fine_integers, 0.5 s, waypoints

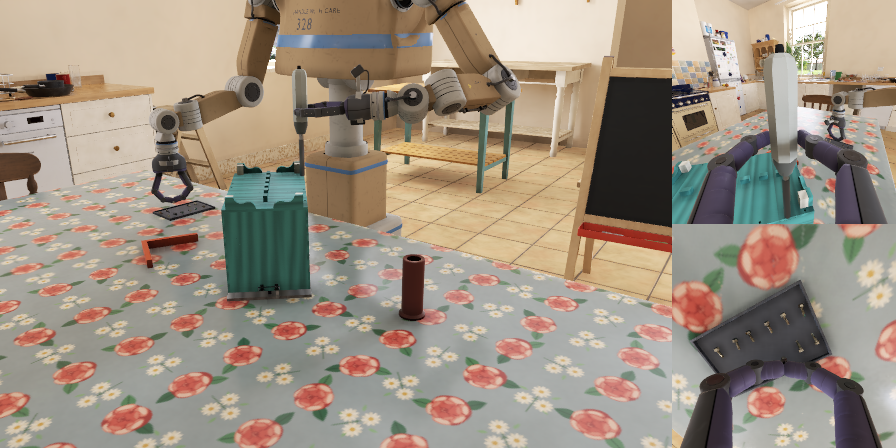R 393 -325 24, 0 1 -100, 83 -56 0, 0, tips 0 -7 129, 0 6 130. L 386 188 327, 55 -83 -6, -84 -55 0, 23, tips 0 20 145, 0 -19 146. Base. Camera 1268 1015 494, -72 -61 -33, -64 77 -1
39328,-32476,2417,-27667,-14774,-82,0,0,-714,12937,0,622,13011,38606,18819,32710,16802,-9039,15798,2276,0,1999,14491,0,-1938,14608,0,0,0

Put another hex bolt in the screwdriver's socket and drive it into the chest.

39482,-29350,14558,-27807,-14543,-2072,0,0,-315,12740,0,-173,12509,40078,18594,38353,17481,-7205,16189,775,0,-581,13242,0,1960,12408,5,3,-1
